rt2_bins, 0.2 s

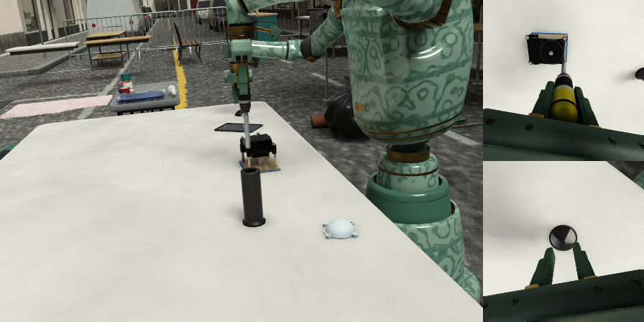R 435 -547 57, 0 0 -100, -67 75 0, 30. L 513 155 224, 3 0 -100, 18 98 1, 31. Base. Camera 680 1366 428, -11 -95 -31, -99 14 -8

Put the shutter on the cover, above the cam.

0 127 127 113 128 128 129 186 128 128 128 128 128 128 206 128 128 128
